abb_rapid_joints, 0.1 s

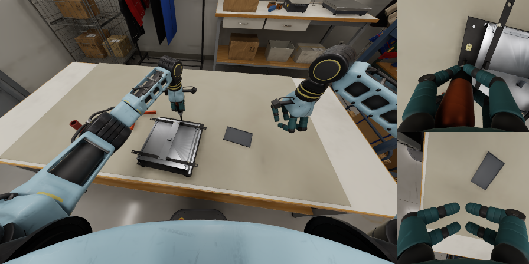R joints 68 69 -57 115 88 -104 33, 424 -303 250, 0 0 -100, 99 17 0, 8, tips 19 -12 109, 19 12 109, -19 12 109, -19 -12 109. L joints 65 7 -50 54 47 -97 33, 609 95 149, 7 -2 -100, -100 0 -7, 2, tips 22 8 127, 19 -11 129, -19 -1 128, -19 8 131. Torso joints 702. Base. Head 0 55. Camera 127 -1 631, 57 0 -82, 0 -100 0
T_ROB_R: MoveAbsJ [68.0,69.4,-57.4,115.0,88.0,-103.6,33.4], vmax, fine, tool0;
T_ROB_R: g_MoveTo 7.6;
T_ROB_R: Set_thumb [18.6,-12.1,109.2];
T_ROB_R: Set_index [18.6,11.7,108.9];
T_ROB_R: Set_middle [-18.6,11.8,109.2];
T_ROB_R: Set_ring [-18.6,-11.9,109.1];
T_ROB_L: MoveAbsJ [65.1,7.4,-50.2,54.1,46.9,-96.7,33.3], vmax, fine, tool0;
T_ROB_L: g_MoveTo 2.3;
T_ROB_L: Set_thumb [21.9,7.7,127.4];
T_ROB_L: Set_index [18.6,-10.7,129.3];
T_ROB_L: Set_middle [-18.6,-0.9,128.2];
T_ROB_L: Set_ring [-18.6,8.5,130.8];
Set_torso [702.1];
Set_base [0.0,0.0,0.0];
Set_head [0.0,55.1];

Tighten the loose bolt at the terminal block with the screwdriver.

T_ROB_R: g_MoveTo 7.4;
T_ROB_R: Set_thumb [18.6,-12.0,109.6];
T_ROB_R: Set_index [18.6,12.2,109.8];
T_ROB_R: Set_middle [-18.6,12.1,109.5];
T_ROB_R: Set_ring [-18.6,-11.6,109.5];
T_ROB_L: MoveAbsJ [64.8,7.4,-50.3,54.1,46.8,-96.4,33.3], vmax, fine, tool0;
T_ROB_L: g_MoveTo 0.2;
T_ROB_L: Set_thumb [18.6,-5.1,119.7];
T_ROB_L: Set_index [18.6,15.7,113.2];
T_ROB_L: Set_middle [-18.6,23.7,110.3];
T_ROB_L: Set_ring [-18.6,-24.4,108.7];
Set_base [0.0,-0.1,0.0];
